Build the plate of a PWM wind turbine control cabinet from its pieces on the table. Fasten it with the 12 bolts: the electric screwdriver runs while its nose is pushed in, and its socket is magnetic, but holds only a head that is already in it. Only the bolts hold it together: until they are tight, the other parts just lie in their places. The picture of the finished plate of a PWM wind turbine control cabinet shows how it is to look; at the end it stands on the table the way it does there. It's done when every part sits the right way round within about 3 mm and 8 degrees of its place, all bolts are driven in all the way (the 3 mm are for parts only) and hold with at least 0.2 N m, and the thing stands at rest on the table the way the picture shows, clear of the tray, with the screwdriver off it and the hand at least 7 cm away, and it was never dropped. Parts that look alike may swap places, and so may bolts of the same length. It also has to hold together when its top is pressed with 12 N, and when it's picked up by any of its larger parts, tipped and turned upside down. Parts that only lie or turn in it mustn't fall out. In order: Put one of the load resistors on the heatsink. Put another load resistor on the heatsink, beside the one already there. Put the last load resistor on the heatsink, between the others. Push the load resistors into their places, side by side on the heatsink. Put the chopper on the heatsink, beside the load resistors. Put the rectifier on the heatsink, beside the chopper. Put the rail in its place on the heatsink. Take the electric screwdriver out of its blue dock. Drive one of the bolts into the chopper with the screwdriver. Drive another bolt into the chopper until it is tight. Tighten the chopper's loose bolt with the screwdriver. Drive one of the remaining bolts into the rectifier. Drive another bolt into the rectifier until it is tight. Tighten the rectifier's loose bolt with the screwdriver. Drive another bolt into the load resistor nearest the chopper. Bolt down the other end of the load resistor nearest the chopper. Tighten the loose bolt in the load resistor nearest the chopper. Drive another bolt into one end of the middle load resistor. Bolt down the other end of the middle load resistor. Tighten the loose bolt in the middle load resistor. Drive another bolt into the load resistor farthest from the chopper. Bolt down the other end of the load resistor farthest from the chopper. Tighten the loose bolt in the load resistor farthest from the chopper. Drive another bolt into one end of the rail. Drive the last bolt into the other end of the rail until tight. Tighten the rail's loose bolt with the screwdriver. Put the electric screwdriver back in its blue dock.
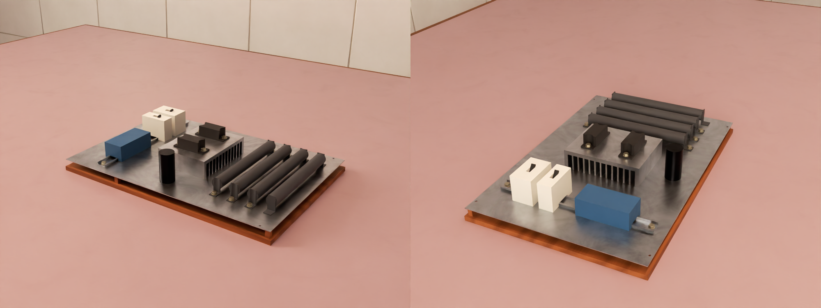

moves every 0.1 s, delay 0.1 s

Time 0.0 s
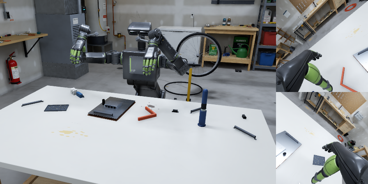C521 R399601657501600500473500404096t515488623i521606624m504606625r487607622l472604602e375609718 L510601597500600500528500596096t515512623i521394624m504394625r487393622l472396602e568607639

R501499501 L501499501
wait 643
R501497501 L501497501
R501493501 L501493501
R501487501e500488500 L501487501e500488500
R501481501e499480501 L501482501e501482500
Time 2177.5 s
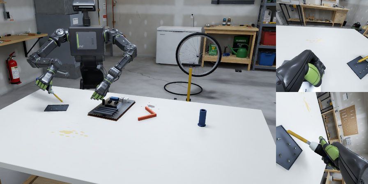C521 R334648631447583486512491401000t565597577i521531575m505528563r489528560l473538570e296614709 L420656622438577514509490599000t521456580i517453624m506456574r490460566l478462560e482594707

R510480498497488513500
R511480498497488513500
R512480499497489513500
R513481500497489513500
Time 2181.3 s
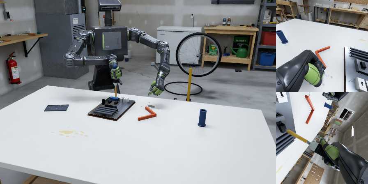C521 R451623624456527415590507456000t565597577i521531575m505528563r489528560l473538570e377602672 L516655639437577491474490596000t521456580i517453624m506456574r490460566l478462560e546594741

hold
hold
hold
hold
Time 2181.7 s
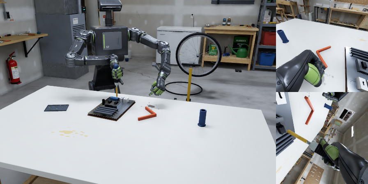C521 R453623624456527414590508456000t565597577i521531575m505528563r489528560l473538570e378602672 L518656640437577491474490596000t521456580i517453624m506456574r490460566l478462560e546594741

hold
hold
hold
hold
hold
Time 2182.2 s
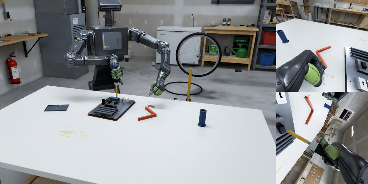C521 R453623624456527414590508456000t565597577i521531575m505528563r489528560l473538570e378602672 L518656640437577491474490596000t521456580i517453624m506456574r490460566l478462560e546594741

hold
hold
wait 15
R500497502
R501497503
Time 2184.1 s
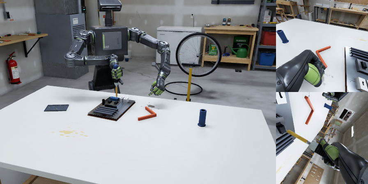C521 R452623624456527414590508456000t565597577i521531575m505528563r489528560l473538570e378602672 L517656640437577491474490596000t521456580i517453624m506456574r490460566l478462560e546594741

R502502503
R502510502
R501513502
R500510502
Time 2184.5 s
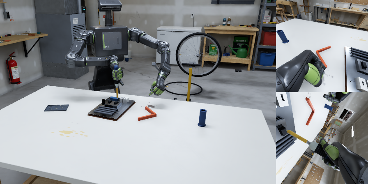C521 R453626625456527414590508456000t565597577i521531575m505528563r489528560l473538570e378604672 L518656640437577491474490596000t521456580i517453624m506456574r490460566l478462560e546594741

R499506501
hold
hold
hold
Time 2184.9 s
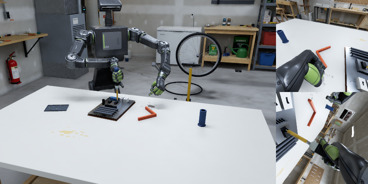C521 R453629625456527414590508456000t565597577i521531575m505528563r489528560l473538570e379605673 L517656640437577491474490596000t521456580i517453624m506456574r490460566l478462560e546594741

hold
hold
hold
hold
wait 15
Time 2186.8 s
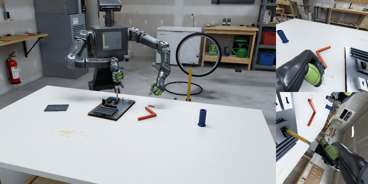C521 R453629625456527414590508456000t565597577i521531575m505528563r489528560l473538570e379605673 L517656640437577491474490596000t521456580i517453624m506456574r490460566l478462560e546594741

hold
hold
hold
hold
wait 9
